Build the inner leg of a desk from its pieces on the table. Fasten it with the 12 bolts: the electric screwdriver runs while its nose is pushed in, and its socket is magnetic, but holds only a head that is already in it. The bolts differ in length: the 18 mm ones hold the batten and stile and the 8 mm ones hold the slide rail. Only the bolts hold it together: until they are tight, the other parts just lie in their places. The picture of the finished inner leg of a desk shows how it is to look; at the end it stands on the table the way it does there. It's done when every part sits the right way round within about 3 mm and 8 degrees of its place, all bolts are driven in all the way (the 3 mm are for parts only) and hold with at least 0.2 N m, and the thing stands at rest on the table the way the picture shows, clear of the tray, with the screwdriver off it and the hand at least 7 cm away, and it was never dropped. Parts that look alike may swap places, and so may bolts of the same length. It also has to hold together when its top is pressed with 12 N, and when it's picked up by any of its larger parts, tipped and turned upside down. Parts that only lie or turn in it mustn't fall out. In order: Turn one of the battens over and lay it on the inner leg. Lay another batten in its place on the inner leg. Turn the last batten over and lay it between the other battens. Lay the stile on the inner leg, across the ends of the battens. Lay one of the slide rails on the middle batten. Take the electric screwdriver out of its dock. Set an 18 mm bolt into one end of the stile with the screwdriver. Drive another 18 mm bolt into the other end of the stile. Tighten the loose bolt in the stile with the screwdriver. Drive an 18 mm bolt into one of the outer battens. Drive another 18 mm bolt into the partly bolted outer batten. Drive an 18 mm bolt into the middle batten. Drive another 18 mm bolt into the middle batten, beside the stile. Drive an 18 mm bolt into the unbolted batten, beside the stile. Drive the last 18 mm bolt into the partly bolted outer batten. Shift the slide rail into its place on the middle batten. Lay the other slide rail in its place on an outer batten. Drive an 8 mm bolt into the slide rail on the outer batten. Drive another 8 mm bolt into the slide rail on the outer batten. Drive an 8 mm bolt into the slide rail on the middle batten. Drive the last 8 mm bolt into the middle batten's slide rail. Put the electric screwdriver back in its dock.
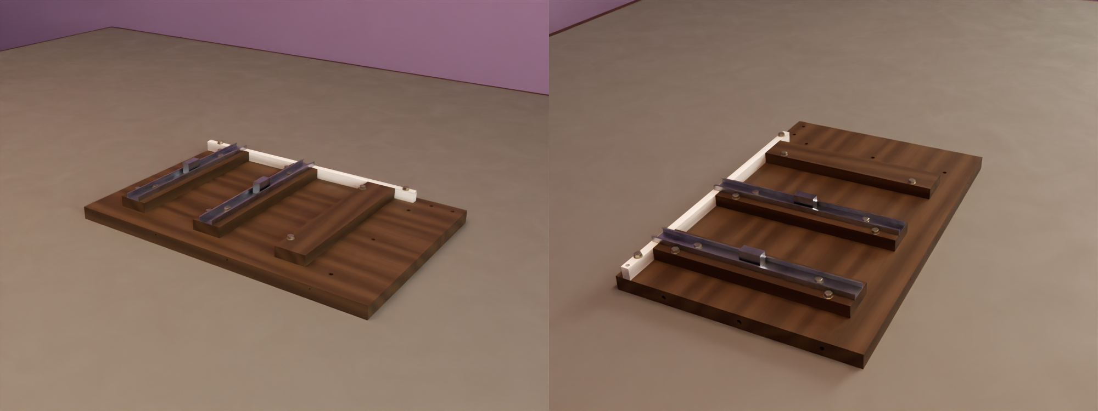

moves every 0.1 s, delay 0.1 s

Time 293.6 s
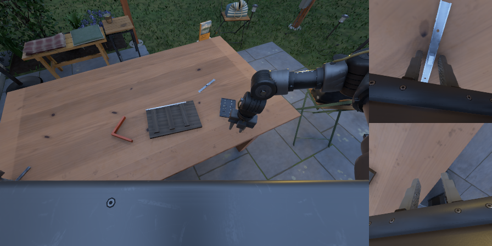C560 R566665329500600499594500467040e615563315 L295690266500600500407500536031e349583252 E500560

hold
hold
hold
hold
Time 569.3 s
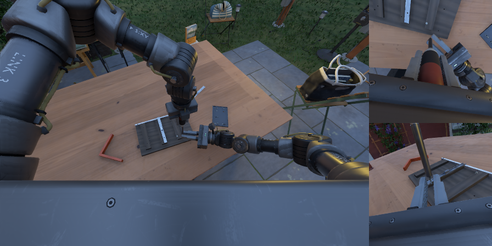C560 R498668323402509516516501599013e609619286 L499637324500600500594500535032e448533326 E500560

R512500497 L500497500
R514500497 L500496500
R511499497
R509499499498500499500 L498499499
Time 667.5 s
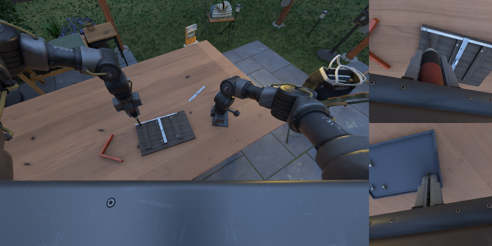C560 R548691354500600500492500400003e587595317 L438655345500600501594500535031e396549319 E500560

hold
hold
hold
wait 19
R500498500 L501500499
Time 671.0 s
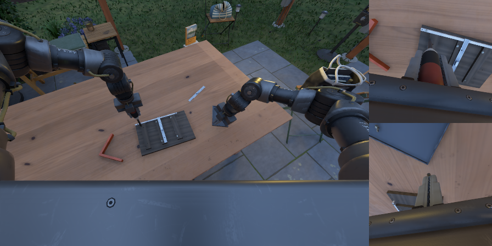C560 R544677346467594505554523419002e612590308 L438657345499600501594501535031e397550320 E500560

R495493490513476511500 L500504499
R495493490514477510500
R495493491515478510500
R495493490516479510500
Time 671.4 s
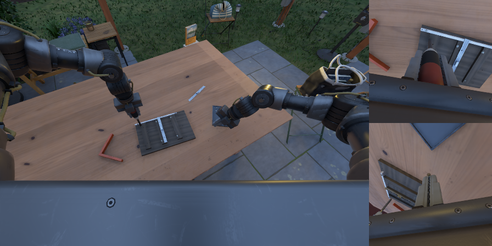C560 R541674341450586508573546449002e622589302 L438656345499600501594501535031e397550320 E500560

R495493490517479510500
R494493490518480510500
R494493490519481510500 L499504499
R494493489519482509500 L500504499
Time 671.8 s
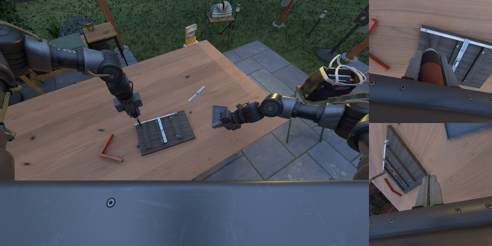C560 R539671337435576511574565487002e628590296 L438656345499600501594501535031e397550320 E500560

R495493489520482509500
R496492490522483509500
R496492490523484509500 L500504500
R495492489523485509500
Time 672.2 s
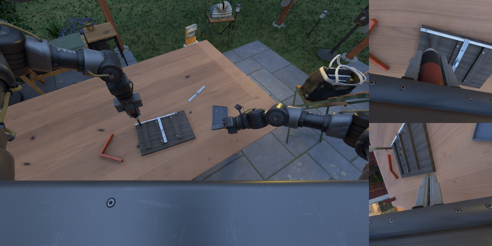C560 R537667332423562513563573527002e633592289 L438657345499600501594501535031e397550320 E500560

R495492489523486509500
R496492490524487509500e505504490 L500504499
R496492490525489509500
R496492490525490508500
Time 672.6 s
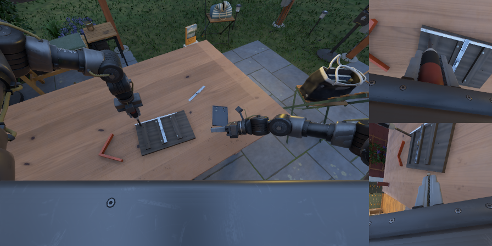C560 R535664327413546514544564563002e636594284 L438657345499600501594501535031e397551320 E500560

R496491490525491508500 L500504499
R496491490526491508500
R496492490527492509500
R497492491525494508500
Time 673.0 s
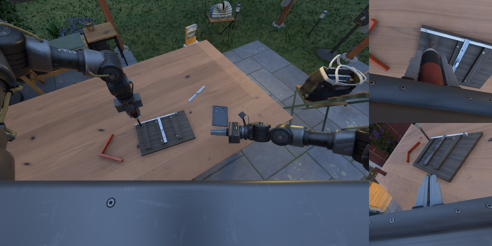C560 R534660323406529515527539588002e637597280 L438657345499600501594501535031e397551320 E500560

R497494491521496507500 L500504500
R498494493518498505500
R498495495515498504500 L500504499
R499496496511499504500
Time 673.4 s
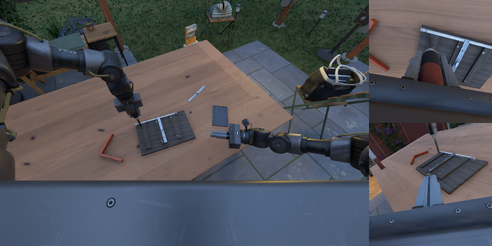C560 R532657319402514516518510598002e636601277 L438657345499600500594501535031e397551320 E500560

R499498498506499503500
hold
L500504499
hold
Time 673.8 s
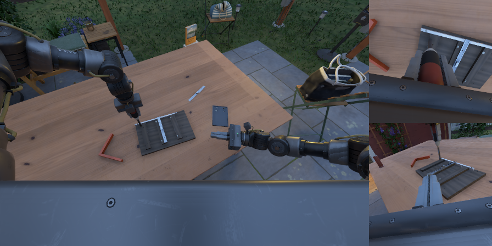C560 R532656318402508516516500599002e636602276 L438657345499600501594501535031e397551320 E500560

L500504499
hold
hold
L500504500
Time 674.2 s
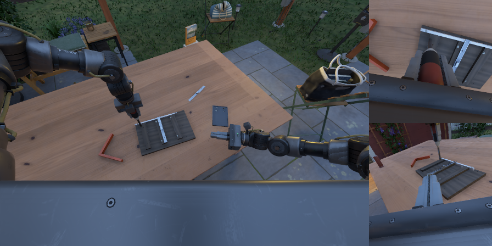C560 R532656318402509516516500599002e636602276 L438657345499600501594501535031e397551320 E500560

hold
hold
hold
L500504499
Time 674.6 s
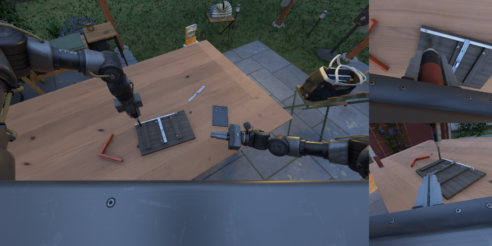C560 R532656318402509516516500599002e636602276 L438657345499600501594501535031e397551320 E500560

hold
hold
L500504500
hold
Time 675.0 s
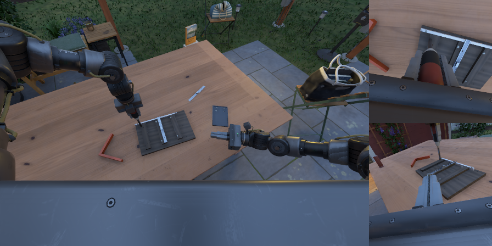C560 R532656318402509516516500599002e636602276 L438658345499600501594501535031e397551320 E500560

L500504499
L500504499
hold
hold
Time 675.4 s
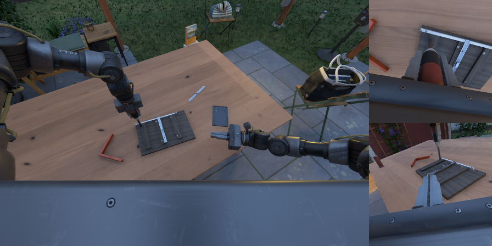C560 R532656318402509516516500599002e636602276 L438658345499600501594501535031e397551320 E500560

hold
hold
hold
hold
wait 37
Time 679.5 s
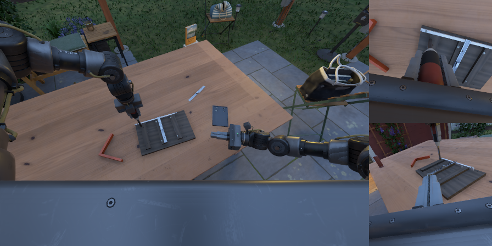C560 R532656318402509516516500599002e636602276 L438658345499600501594501535031e397551320 E500560

hold
hold
hold
hold
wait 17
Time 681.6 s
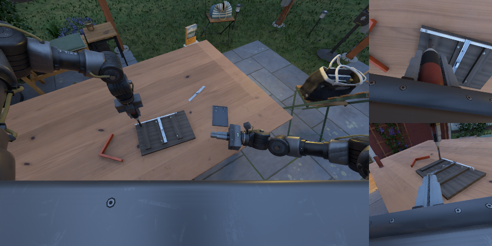C560 R532656318402509516516500599002e636602276 L438658345499600501594501535031e397551320 E500560

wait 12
L496503498501500495500
L490501495504500488500
L484501493506500482500
L482504493506500480500
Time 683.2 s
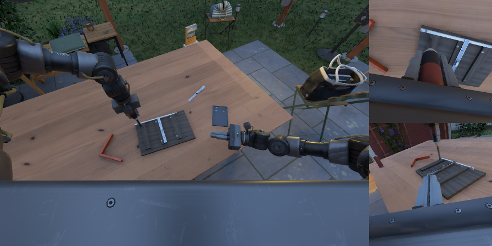C560 R532656318402508516516500599002e635602276 L435657344506600504593493535031e389552316 E500560

L482506493506500481500
L484508493506500482500
L488502495504500487500
L495490498
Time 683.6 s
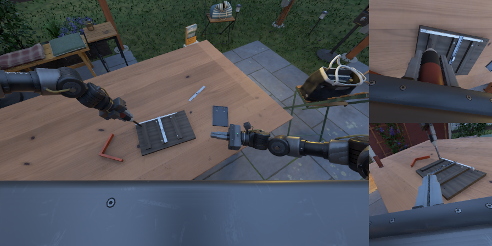C560 R532656318402509516516500599002e636602276 L429659342534593514587463532031e368558298 E500560

R497501501 L500483500500500499500
R493503501 L501482500
R482507502 L505480498500500501500
R468512504 L513475497499500502500
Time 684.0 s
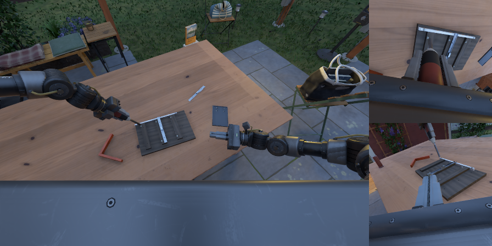C560 R530657318402509516516500599002e635603276 L427654341539591515585458532031e363556293 E500560

R458515506e470520517 L525475494498500504500
R454516506 L536481491497500506500
R455516506500501499500 L543486489497500507500e533484532
R457515505e465520511 L546488488497501507500
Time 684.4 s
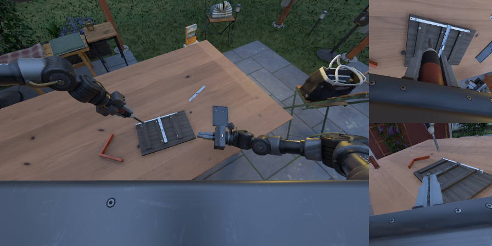C560 R514662320402508516516500599002e623611283 L437644338534593513587464533031e369550299 E500560

R465511505 L546488488497501508500
R476507504 L547488488498500507500
R488506502 L546490487498500507500
L545488486497500507500
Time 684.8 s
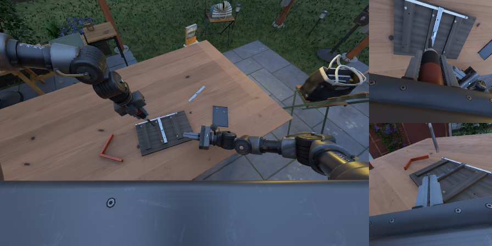C560 R499668322402509516516500599002e610618286 L457640334523597509591475534031e388544314 E500560

L546489487497500508500
R501499500 L546491487497500508500
L546491488497500507500e565488513
L545490488497500507500
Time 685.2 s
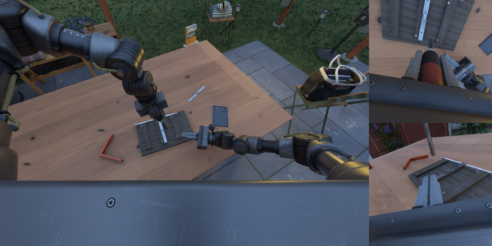C560 R498668323402509516517500599002e609619287 L476636328512599505593487535031e414539325 E500560

L544489488498500506500
L541490488498501506500
L530495491498501505500
L515504496
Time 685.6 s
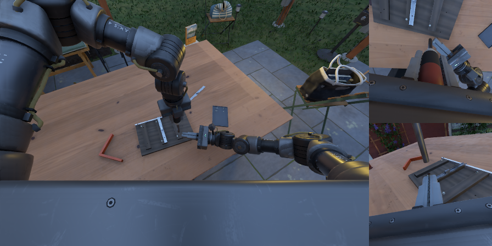C560 R498668323402509516517500599002e609619287 L495632323502600501594498535031e440535327 E500560

L503508500
hold
L498500500
hold
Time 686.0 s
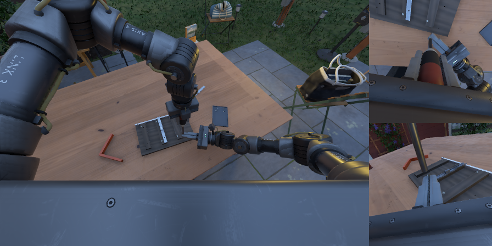C560 R498668323402509516517500599002e609619287 L499634322500600500594500535031e445536326 E500560

hold
hold
hold
hold
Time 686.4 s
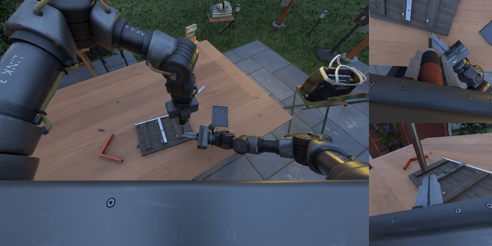C560 R498668323402509516516500599002e609619287 L499634322500600500594500535031e445536327 E500560

hold
hold
hold
hold
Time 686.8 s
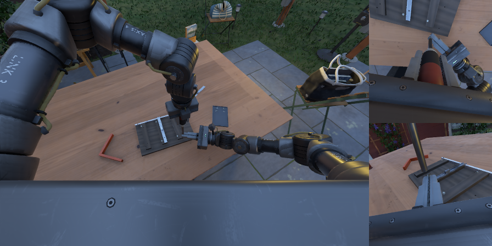C560 R498668323402509516517500599002e609619287 L499634322500600500594500535031e445536327 E500560

hold
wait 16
L500500500
L499502502
L498504503
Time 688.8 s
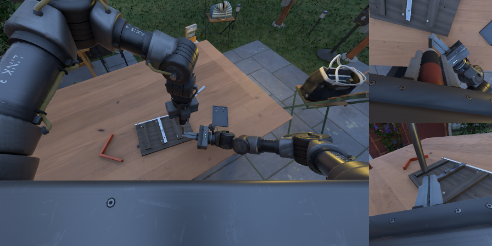C560 R498668323402509516517500599002e609619287 L499634322500600500594500535031e445536327 E500560

L498505502
L499505501
L500504501
L500504500
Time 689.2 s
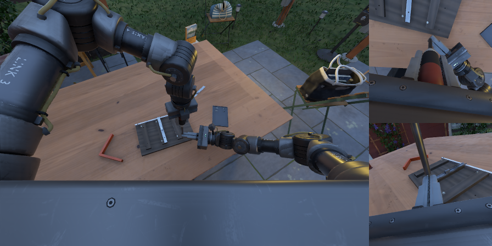C560 R498668323402509516516500599002e609619287 L498636323500600500594500534031e445538327 E500560

L499505500
L499506500
hold
hold
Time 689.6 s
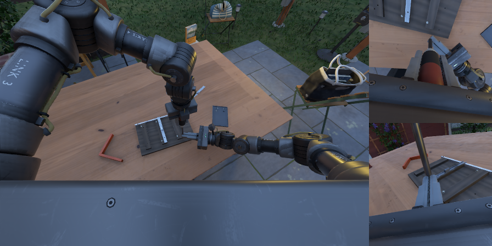C560 R498669323402510517517500599002e609619287 L498638324500600500594500535031e445539327 E500560

hold
hold
hold
L500501500
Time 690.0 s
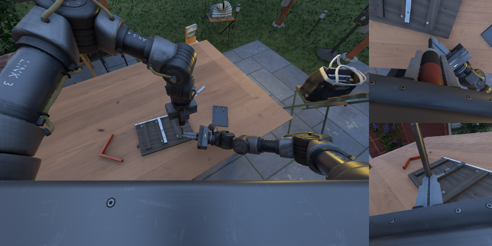C560 R498669323402510517517500599001e609619287 L498638324500600500594500535031e445540327 E500560

L500498500e502495499
L500495500
L500496499
hold
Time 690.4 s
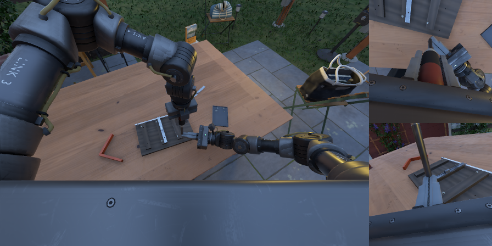C560 R498668323402509517517500599001e609619287 L498637324500600500594500535031e445538327 E500560

hold
hold
hold
hold
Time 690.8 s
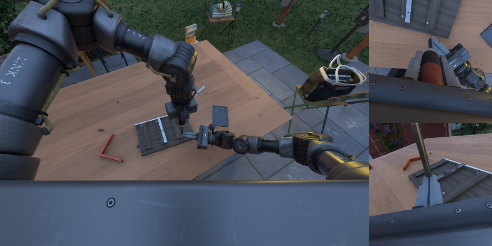C560 R498668323402509516517500599002e609619287 L498637323500600500594500535031e445538327 E500560

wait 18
R500501500500500500515
R500501500500500500511
R500501499
hold
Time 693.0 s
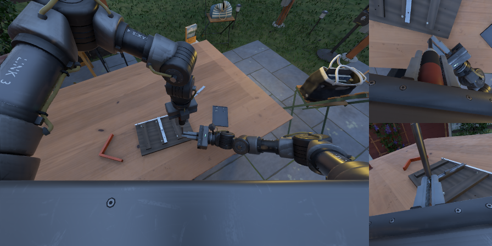C560 R498668323402509517517500599012e609619287 L498637324500600500594500535031e445538327 E500560

hold
R503499500
R507499499
R512499498 L500498500
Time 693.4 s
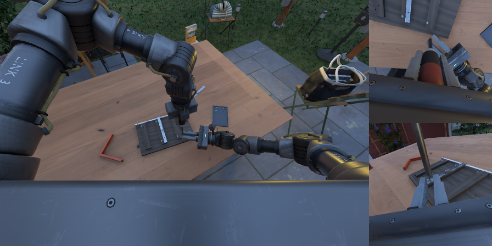C560 R498668323402509516517500599013e610619286 L498636323500600500594500535031e445538327 E500560

R515498498 L500497500
R513498498 L500497500
R509499499 L499498499
R508497499 L494500498
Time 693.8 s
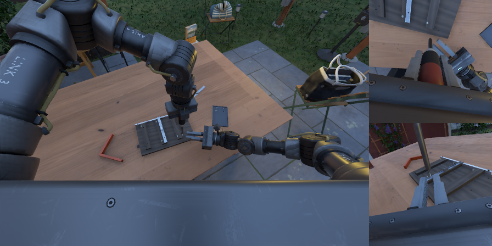C560 R504667322402509517517500599013e614617285 L498636324500600500594500535031e445537327 E500560

R509493499 L487501497
R515488497 L475503495
R522483496 L465505494
R529479495 L457506491
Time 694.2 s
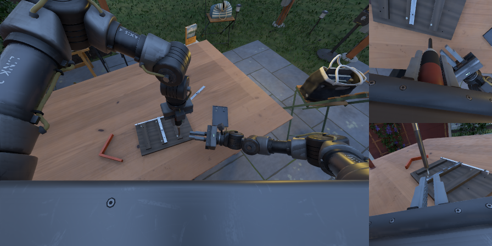C560 R509665321402509517517500599013e618614284 L492637322500600500594500535031e439538327 E500560

R532477494 L453506489
R530478495 L452506490500499501500e458501496
R526479496 L451507491
R518485497 L452508492
